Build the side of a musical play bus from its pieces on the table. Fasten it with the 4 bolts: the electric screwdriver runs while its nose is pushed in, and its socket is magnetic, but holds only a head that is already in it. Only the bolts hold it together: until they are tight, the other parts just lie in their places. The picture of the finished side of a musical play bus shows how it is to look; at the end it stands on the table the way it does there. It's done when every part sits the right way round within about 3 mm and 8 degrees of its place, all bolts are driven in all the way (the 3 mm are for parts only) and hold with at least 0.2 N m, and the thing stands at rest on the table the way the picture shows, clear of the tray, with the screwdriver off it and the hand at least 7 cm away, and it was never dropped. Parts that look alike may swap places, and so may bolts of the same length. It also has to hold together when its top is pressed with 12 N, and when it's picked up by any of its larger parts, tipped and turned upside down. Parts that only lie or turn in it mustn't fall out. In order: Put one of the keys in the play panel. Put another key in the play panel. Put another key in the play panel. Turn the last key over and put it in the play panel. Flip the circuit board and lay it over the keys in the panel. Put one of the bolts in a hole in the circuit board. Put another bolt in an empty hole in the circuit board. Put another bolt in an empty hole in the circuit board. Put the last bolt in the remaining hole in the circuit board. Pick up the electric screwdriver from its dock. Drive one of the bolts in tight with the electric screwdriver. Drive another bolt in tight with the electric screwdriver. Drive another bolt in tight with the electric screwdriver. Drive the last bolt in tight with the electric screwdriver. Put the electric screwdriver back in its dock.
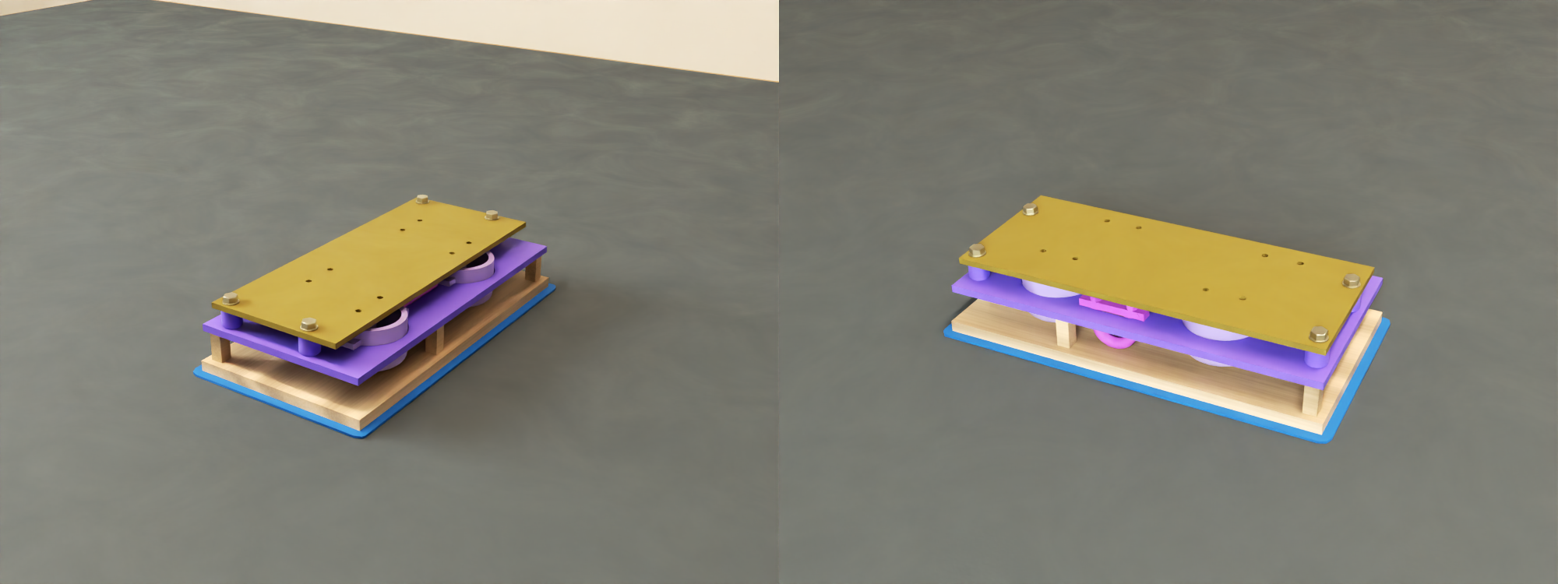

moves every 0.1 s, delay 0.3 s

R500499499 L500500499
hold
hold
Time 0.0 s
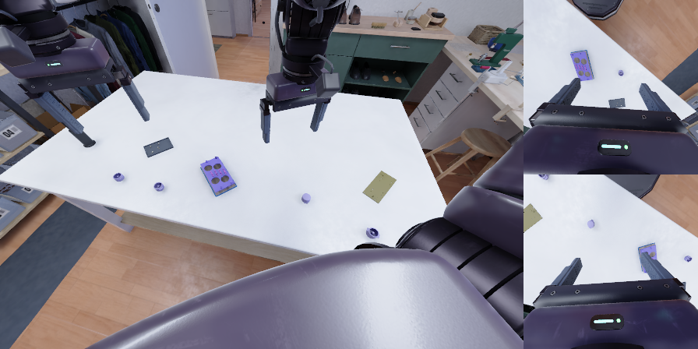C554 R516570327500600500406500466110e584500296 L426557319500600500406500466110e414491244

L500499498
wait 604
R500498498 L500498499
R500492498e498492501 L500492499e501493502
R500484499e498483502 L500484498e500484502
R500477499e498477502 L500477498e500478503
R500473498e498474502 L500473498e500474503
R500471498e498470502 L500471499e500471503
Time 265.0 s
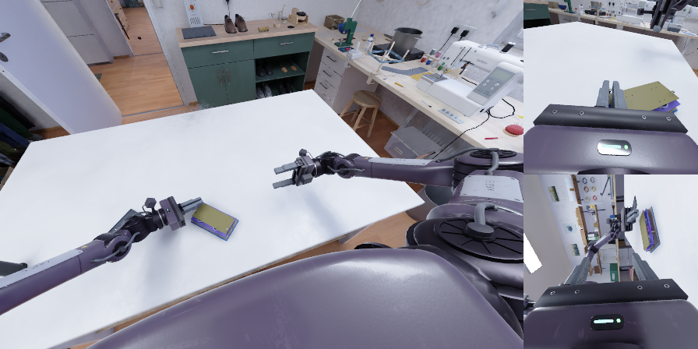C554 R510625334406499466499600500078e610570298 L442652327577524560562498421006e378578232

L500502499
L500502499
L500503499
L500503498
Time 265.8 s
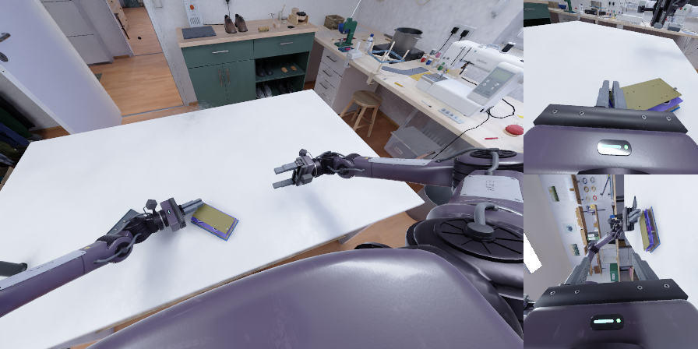C554 R510625334406499466499600500078e610570298 L442654327577523560562498421006e378579232

L500502499
hold
hold
hold
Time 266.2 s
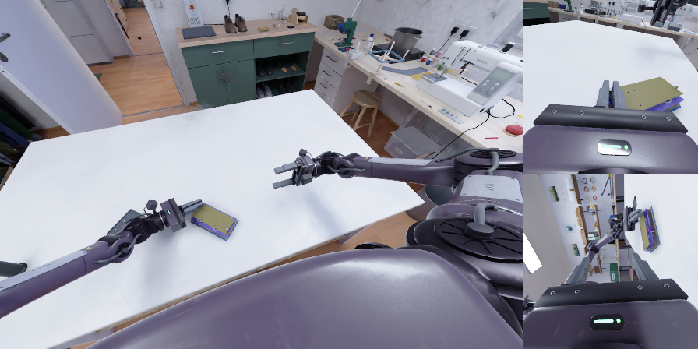C554 R510625334406499466499600500078e610570298 L442655327577524560562498421006e379580232

hold
hold
hold
hold
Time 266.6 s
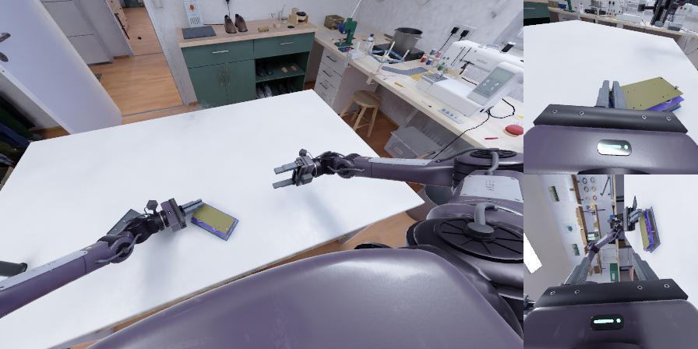C554 R510625334406499466499600500078e610570298 L442655327577524560562498421006e379580233

hold
hold
hold
hold
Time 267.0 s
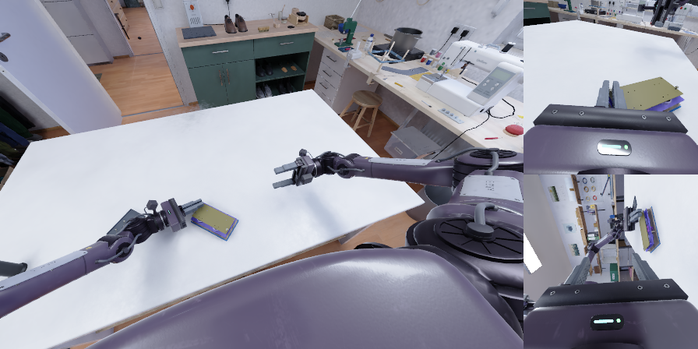C554 R510625334406499466499600500078e610570298 L442655327577524560562498421006e379580233

hold
hold
hold
hold
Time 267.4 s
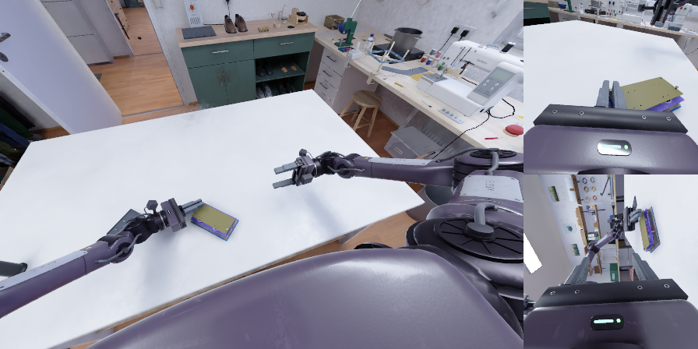C554 R510625334406499466499600500078e610570298 L442655327577524560562498421006e379580233

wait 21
L500499499501500500514
L500499499501500500505
L500499499500500500500
hold
hold
hold
hold
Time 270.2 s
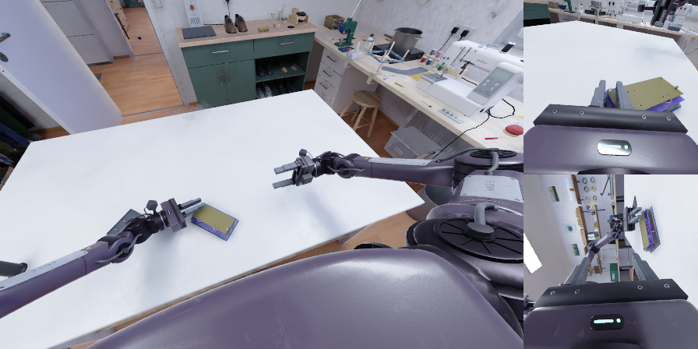C554 R510625334406499466499600500078e610570298 L442655327577523560562498421020e379580232

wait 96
L500497499
L500493499
L495488498498500502500
L487483496494499504500
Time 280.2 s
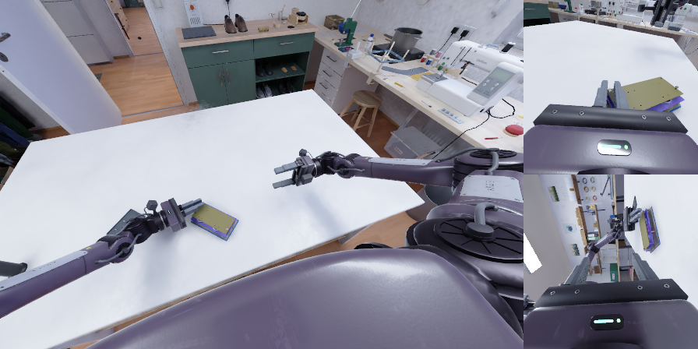C554 R510625334406499466499600500078e610570298 L442655327577523560562498421011e379580232

L473486493488498507500
L459497490482497511500
L453504489479496513500
L452506489478495514500
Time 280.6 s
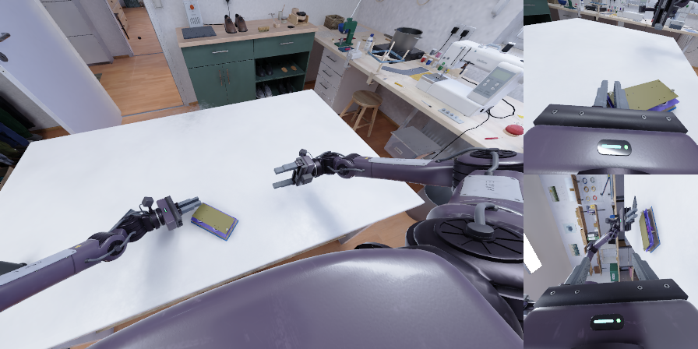C554 R510625334406499466499600500078e610570298 L438650326575531559563495422011e375571228

L451506489477494515500e497476502
Re498500502 L450506487477493516500
L448505487478492517500e501482510
Re497499502 L448504486479491517500
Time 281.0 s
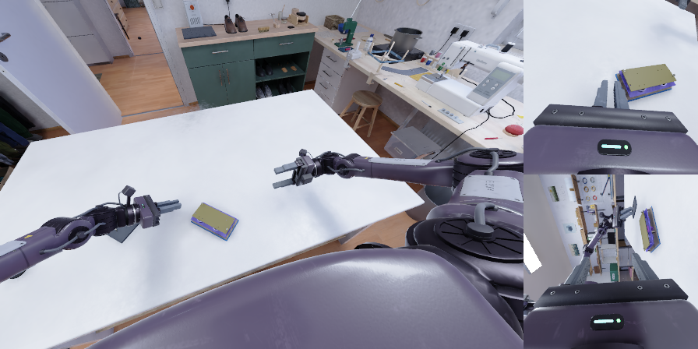C554 R510624334406499466499600500078e610570298 L420651322564558551569486429011e373562224

L448507484479490517500e504490519
L447505487481490519500
L449509486481490519500
L450506488482490519500e510500531
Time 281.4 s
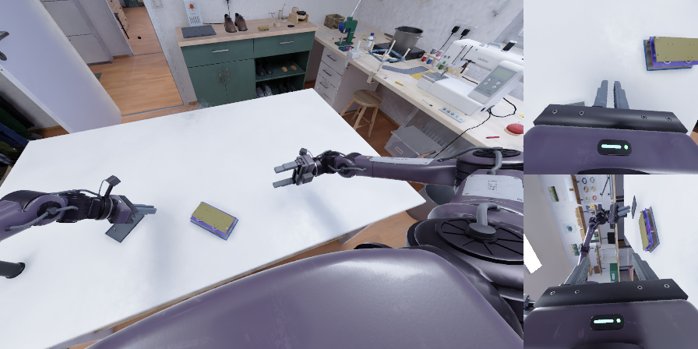C554 R510624333406500466500600500078e610570297 L397653316541585533581482444011e373552228

Re499502501 L459506490485492516500
L471508492489494512500e510504525
Re497499503 L484507496494496508500
L494507497e504506510
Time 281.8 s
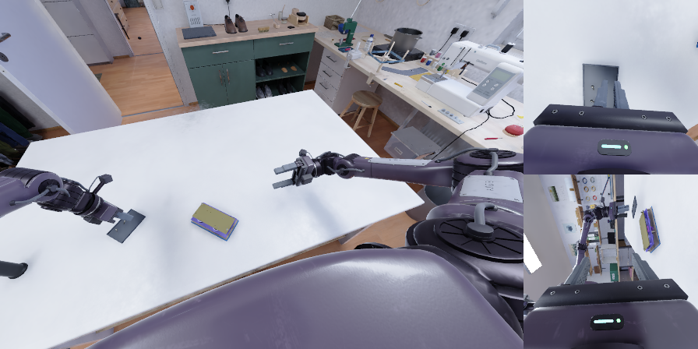C554 R510624334406500466500600500078e610569297 L372656309510599508593494464011e376549240

L499503500
hold
hold
hold
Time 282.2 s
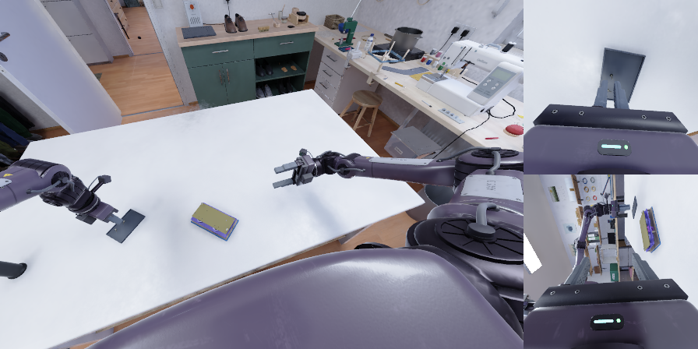C554 R510624334406499466499600500078e610570297 L366659308501600500595500468011e378551244

hold
L500500499
hold
hold
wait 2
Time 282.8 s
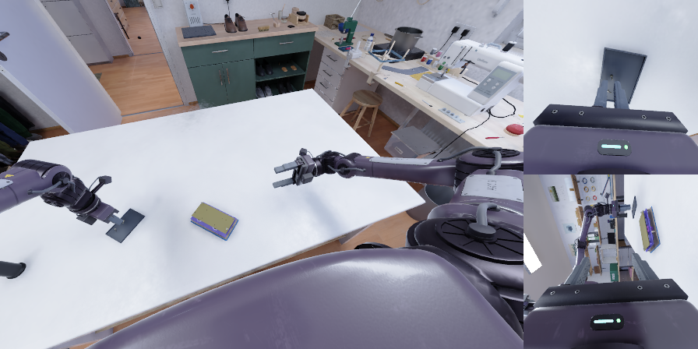C554 R510624333406499466499600500078e610569297 L366660308500600500595500468011e378551244

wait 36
L501500501500499500500
L501501503
L503504505500497500500e504510507
L504506506500496500500
L504506505500496500500
L503505505500497500500
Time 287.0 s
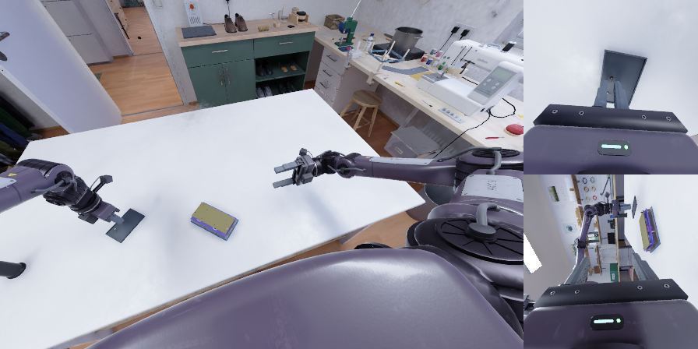C554 R510623333406499466499600500078e610569297 L366660309500600500595500470011e378551245

L502505503500498500500
L501504501
L500503500
L500503500
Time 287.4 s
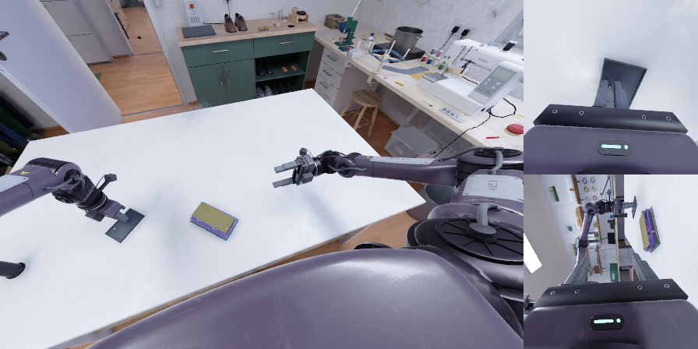C554 R510623333406499466499600500078e610569297 L368663312501600500597499475011e379554248

hold
L501501499
L500501499500499500496
hold
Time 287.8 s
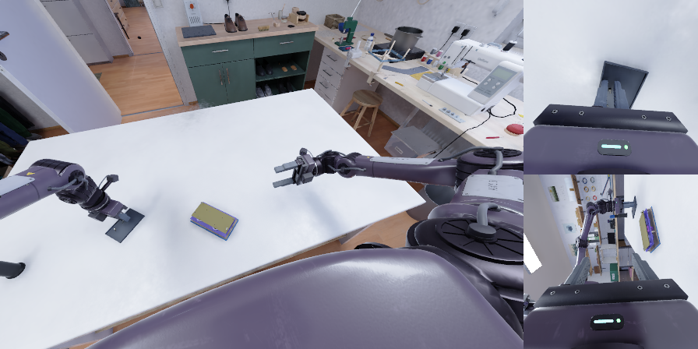C554 R510623333406499466499600500078e610569297 L368664312501600500597499475011e380556249

L500501499500500500496
hold
L501501499500500500497
hold
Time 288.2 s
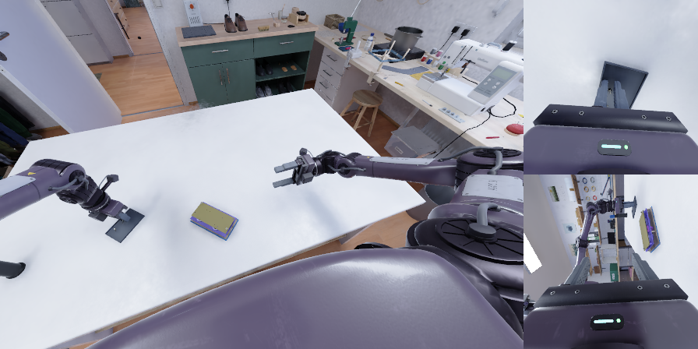C554 R510623334406499466499600500078e610569297 L367664313500600500597500476007e380556249

hold
hold
hold
hold
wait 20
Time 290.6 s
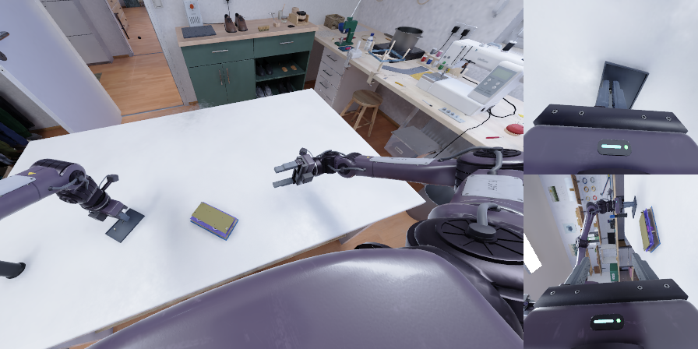C554 R510623334406499466499600500078e610569297 L367664313500600500597500476006e380556250

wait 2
L501498499
L501493500
L504484500502501499500
L511474498504502498500
L522473497506503496500
L535481498510505493500
L545489499514506491500
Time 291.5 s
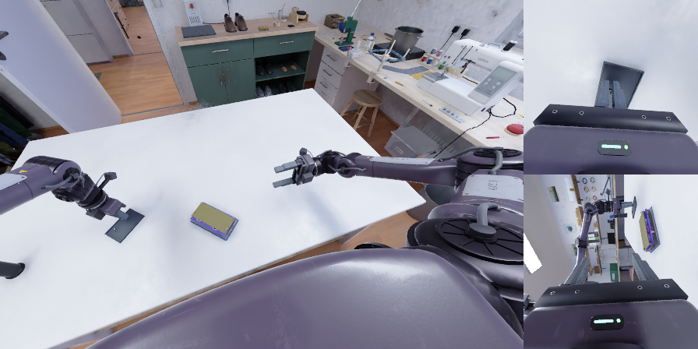C554 R510623333406499466499600500078e611569297 L369660312501600502597499475006e379554247

L550492499516507490500
L552494498516508490500
L552496496516507490500
L552497496517507491500
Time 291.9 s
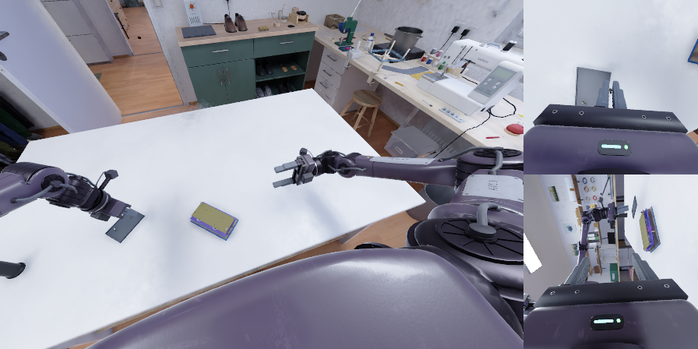C554 R510623334406499466499600500078e610569297 L386652313512597519594495467006e374551234

L551496498518507491500
L551496499518506491500e499506486
L551497499518506492500
L552497500518506493500
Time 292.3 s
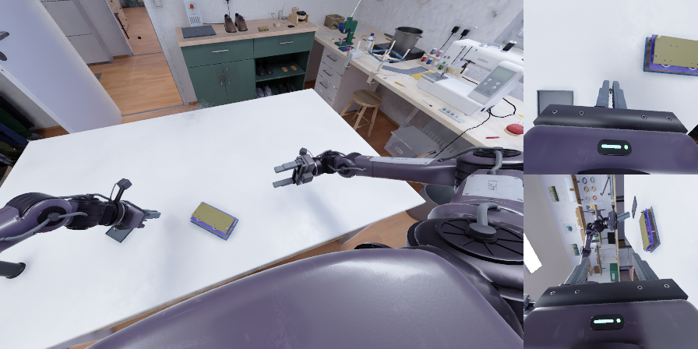C554 R510623334406499466499600500078e610569298 L409650312528587540589492454006e372555220

L552498498518506493500
L551498497518505493500
L550498496519504493500
L549498495519504494500
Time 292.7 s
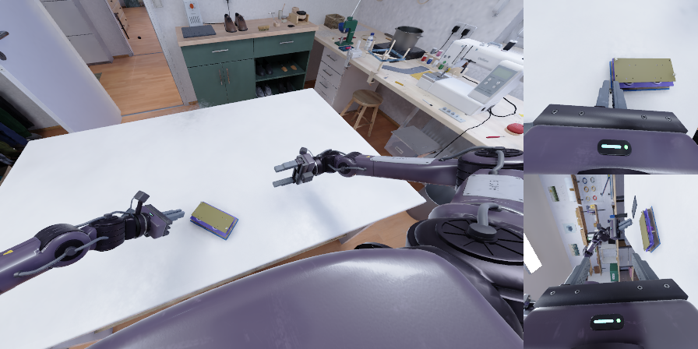C554 R510622334406499466499600500078e610569297 L431648312542570558583496445006e371558215

L550498496519504494500
L549498498518503495500
L546499499517503495500
L538502498514502496500
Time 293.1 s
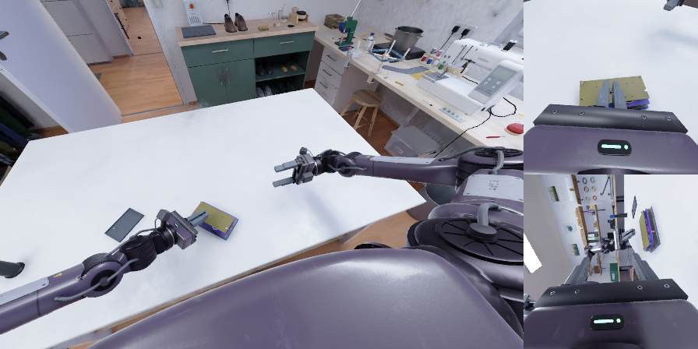C554 R510622334406500466499600500078e610569298 L454647311551547572580505440006e373566220

L525506498510501497500
L512507499505501498500e512513511
L504506499
L501505499
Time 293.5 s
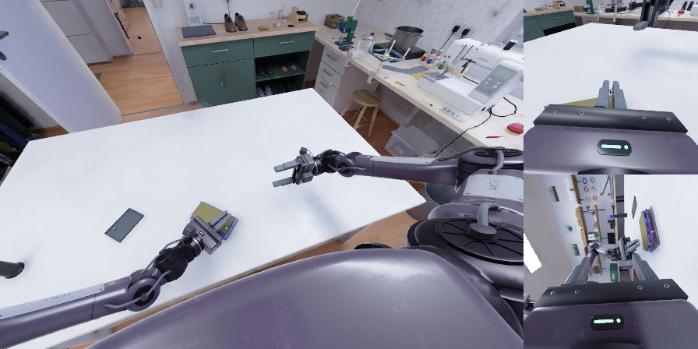C554 R510622334406499466499600500078e610569297 L472647311556526578578514439006e378581230

hold
hold
hold
hold
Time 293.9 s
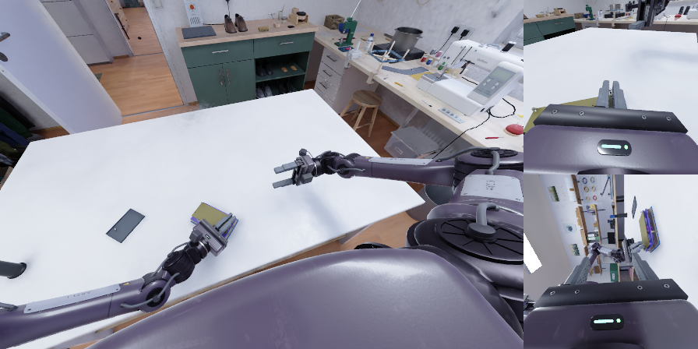C554 R510624334406499466499600500078e610570298 L474651312557523578578515439006e382586233

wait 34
L499502499
L499504498
L499504498501500500500
L500503499
L500503499
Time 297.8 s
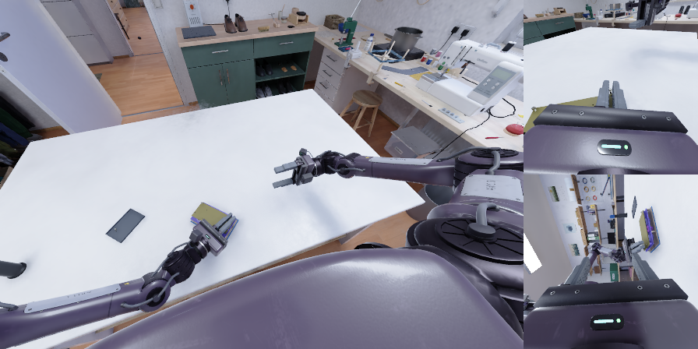C554 R510624334406499466499600500078e610570298 L474652311557524578578515439006e382587233

L500502499
L500502499
L500502499
L500502500
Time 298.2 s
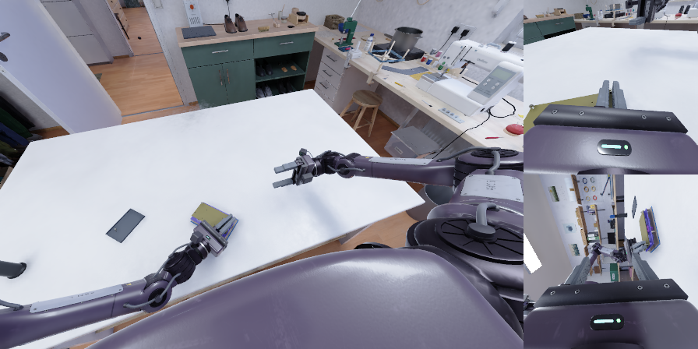C554 R510624334406499466499600500078e610570298 L474653311557523579578515439006e383588233

L500501500
L500500500
hold
L499500499
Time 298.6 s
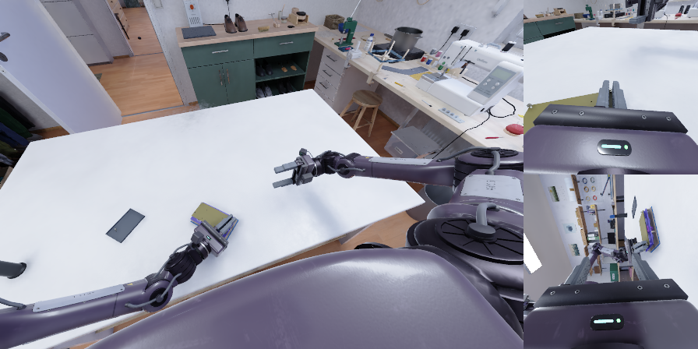C554 R510624334406499466499600500078e610570298 L474654312557523578578515439006e383588233

hold
hold
hold
hold
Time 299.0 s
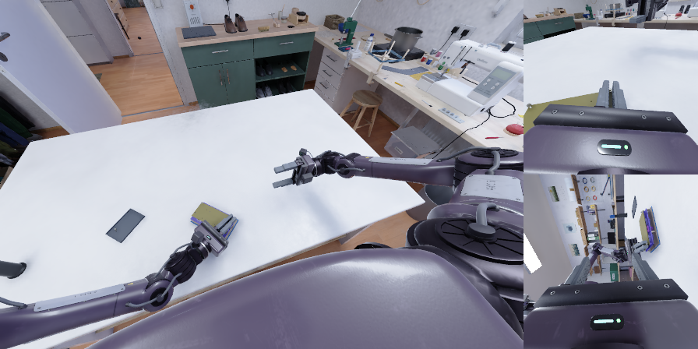C554 R510624334406499466499600500078e610570298 L474654312557523579578515439006e383589234

hold
hold
hold
hold
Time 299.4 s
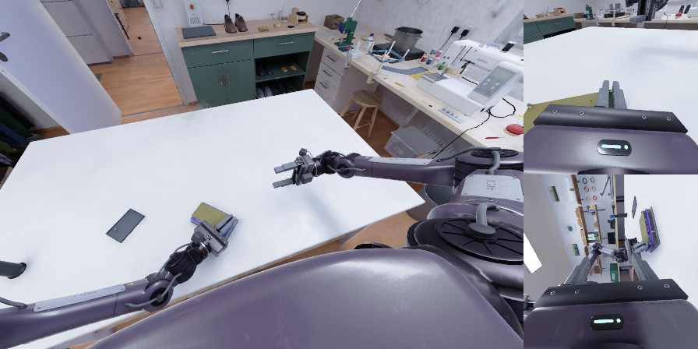C554 R510624334406499466499600500078e610570298 L474654312557523579578515439006e383589233

hold
hold
hold
hold
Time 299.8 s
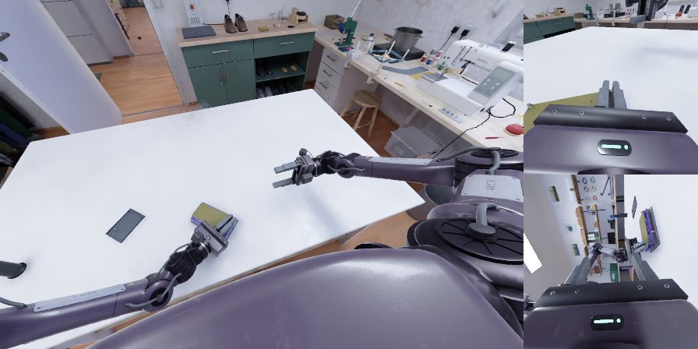C554 R510624334406499466499600500078e610570298 L474654312557523579578515439006e383588233

hold
hold
hold
hold
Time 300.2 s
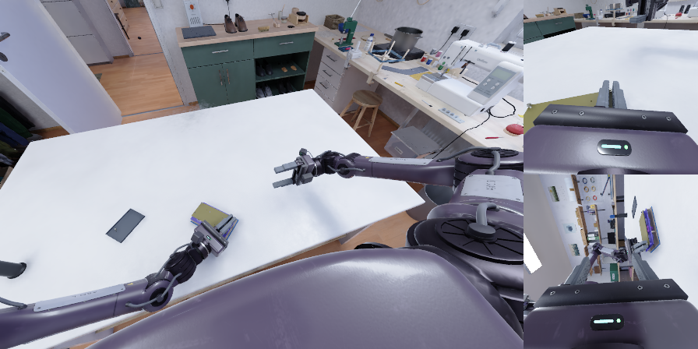C554 R510624334406499466499600500078e610570298 L474654312557523579578515439006e383588233

hold
hold
hold
hold
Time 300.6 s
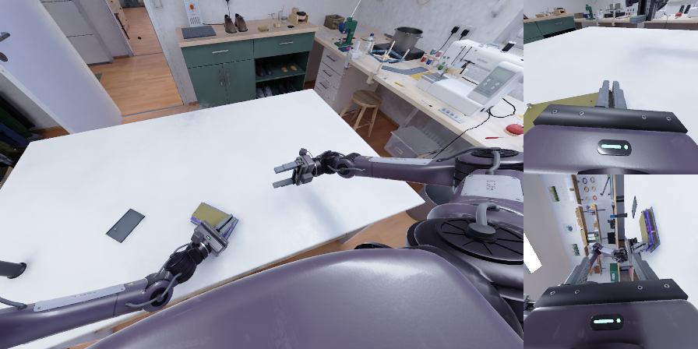C554 R510624334406499466499600500078e610570298 L474654312557523579578515439006e383588233

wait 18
L500500500
hold
L500499500
hold
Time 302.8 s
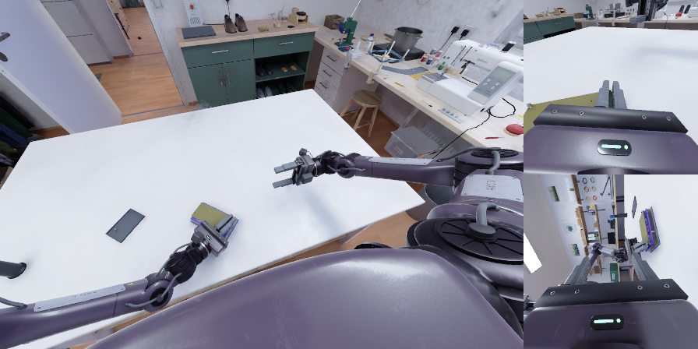C554 R510624334406499466499600500078e610570298 L474654312557523579578515439006e383589234

L500499499
hold
L500499498
hold
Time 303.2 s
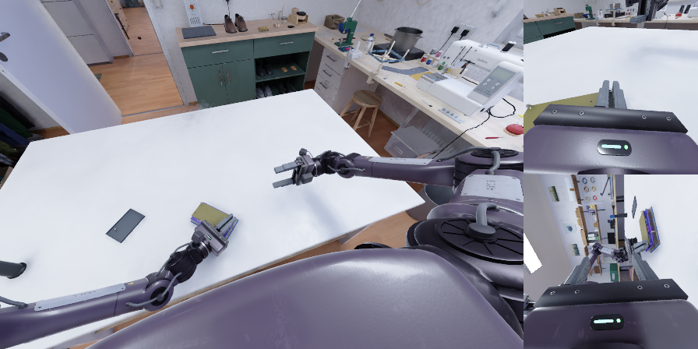C554 R510624334406499466499600500078e610570298 L474654312557523579578515439006e383589234

hold
hold
hold
hold
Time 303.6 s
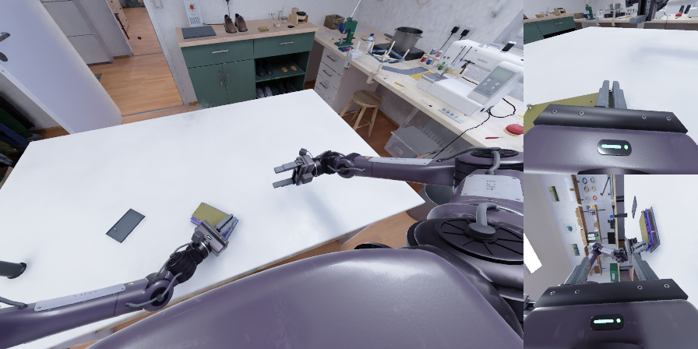C554 R510624334406499466499600500078e610570298 L474654312557523579578515439006e383589234

hold
hold
hold
hold
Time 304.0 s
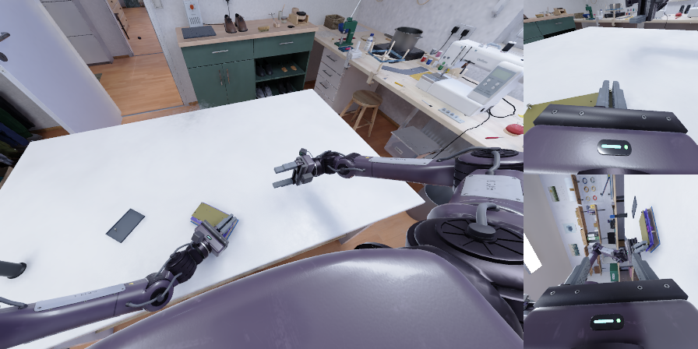C554 R510624334406499466499600500078e610570298 L474654312557523579578515439006e383589234

hold
hold
hold
hold
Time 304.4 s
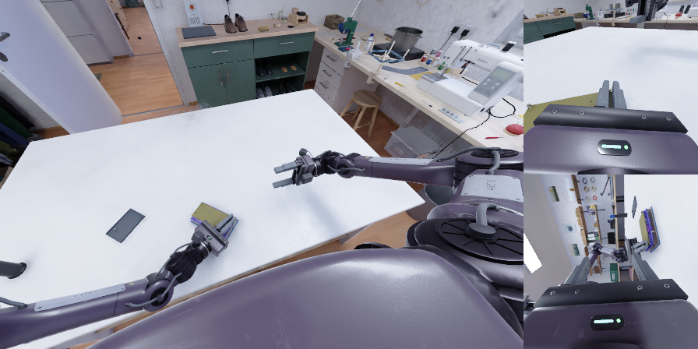C554 R510624334406499466499600500078e610570298 L474654312557523579578515439006e383589234

hold
hold
hold
hold
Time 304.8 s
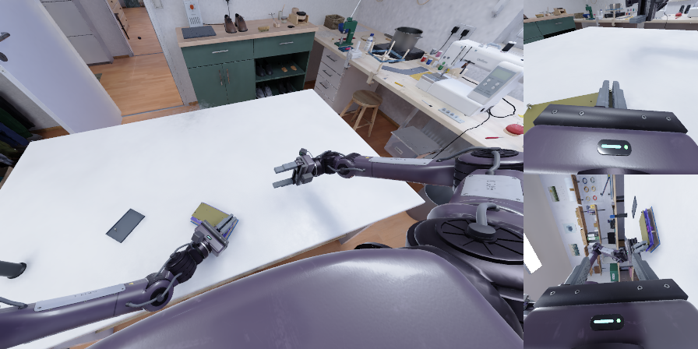C554 R510624334406499466499600500078e610570298 L474654312557523579578515439006e383589234

hold
hold
hold
hold
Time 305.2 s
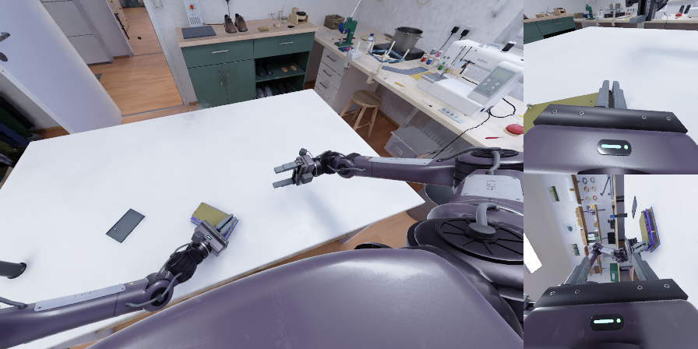C554 R510624334406499466499600500078e610570298 L474654312557523579578515439006e383589234

hold
hold
hold
hold
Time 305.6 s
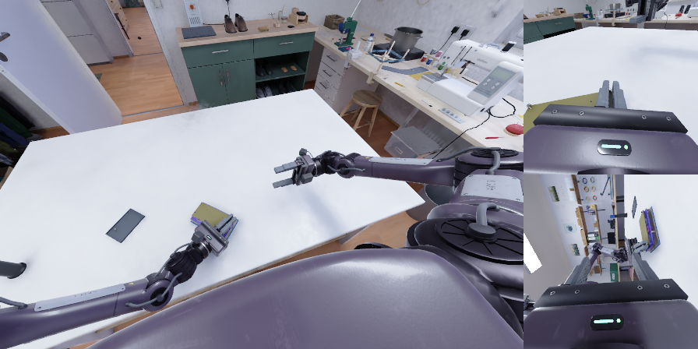C554 R510624334406499466499600500078e610570298 L474654312557523579578515439006e383589234

hold
hold
hold
hold
